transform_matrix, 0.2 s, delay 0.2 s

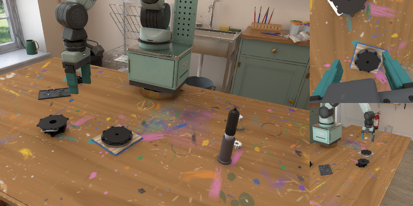R 481 -77 208, -1 1 -100, -98 -20 0, 76. Camera 1057 463 545, -80 -37 -47, -43 90 3
matrix: 0.204 -0.979 -0.006 0.481 -0.979 -0.204 0.005 -0.077 -0.006 0.004 -1.000 0.208; gripper: 0.076

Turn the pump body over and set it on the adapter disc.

matrix: -0.105 -0.995 0.001 0.502 -0.995 0.105 0.003 -0.100 -0.003 -0.001 -1.000 0.180
